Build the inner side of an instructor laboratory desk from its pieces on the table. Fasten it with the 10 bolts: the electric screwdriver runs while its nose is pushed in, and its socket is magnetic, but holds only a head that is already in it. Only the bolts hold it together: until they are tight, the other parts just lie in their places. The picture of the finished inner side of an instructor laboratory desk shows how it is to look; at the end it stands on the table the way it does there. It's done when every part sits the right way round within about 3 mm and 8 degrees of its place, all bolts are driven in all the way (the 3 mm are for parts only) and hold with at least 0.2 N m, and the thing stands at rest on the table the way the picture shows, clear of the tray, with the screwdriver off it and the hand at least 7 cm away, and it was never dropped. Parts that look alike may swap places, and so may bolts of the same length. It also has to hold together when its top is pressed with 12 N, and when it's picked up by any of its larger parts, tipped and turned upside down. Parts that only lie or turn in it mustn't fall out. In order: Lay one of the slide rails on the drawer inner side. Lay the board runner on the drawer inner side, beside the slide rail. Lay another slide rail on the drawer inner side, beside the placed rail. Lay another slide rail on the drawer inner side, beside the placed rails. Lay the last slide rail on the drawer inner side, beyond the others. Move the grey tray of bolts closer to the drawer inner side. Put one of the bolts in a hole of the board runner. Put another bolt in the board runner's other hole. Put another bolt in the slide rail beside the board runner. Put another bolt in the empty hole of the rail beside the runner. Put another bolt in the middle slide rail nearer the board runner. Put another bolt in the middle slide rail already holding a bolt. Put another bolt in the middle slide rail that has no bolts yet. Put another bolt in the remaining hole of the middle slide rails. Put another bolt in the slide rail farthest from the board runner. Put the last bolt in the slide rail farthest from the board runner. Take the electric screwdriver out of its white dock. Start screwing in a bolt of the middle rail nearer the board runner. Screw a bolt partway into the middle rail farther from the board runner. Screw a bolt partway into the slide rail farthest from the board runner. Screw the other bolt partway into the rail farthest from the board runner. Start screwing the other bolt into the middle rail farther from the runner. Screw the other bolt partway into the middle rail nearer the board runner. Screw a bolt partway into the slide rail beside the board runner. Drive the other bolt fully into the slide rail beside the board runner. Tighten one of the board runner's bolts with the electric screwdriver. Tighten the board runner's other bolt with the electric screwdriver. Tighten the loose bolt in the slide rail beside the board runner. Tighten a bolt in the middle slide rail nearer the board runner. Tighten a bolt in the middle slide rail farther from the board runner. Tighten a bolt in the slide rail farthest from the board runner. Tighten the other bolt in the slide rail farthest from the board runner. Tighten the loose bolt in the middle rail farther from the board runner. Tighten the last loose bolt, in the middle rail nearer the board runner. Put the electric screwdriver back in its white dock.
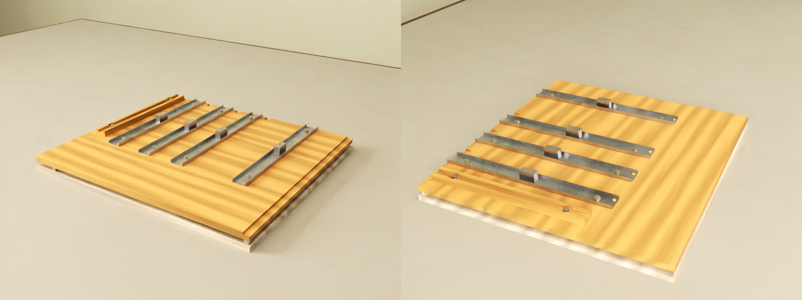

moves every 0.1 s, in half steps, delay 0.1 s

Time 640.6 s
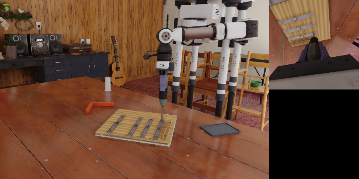C516 R533567490502600499527500596033e622501500

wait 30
R500504500
R502488499
R502472499
R502466499
R505464496
